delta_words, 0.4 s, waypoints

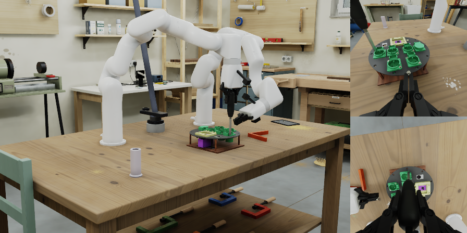R 251 259 1856, 0 100 -2, -80 -1 -61, 31. L 315 395 2036, -81 37 -46, -49 0 87, 2. Camera 498, 0 18 98, 100 0 0

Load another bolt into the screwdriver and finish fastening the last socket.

R up 3 ccw 1 close 31 L close 2
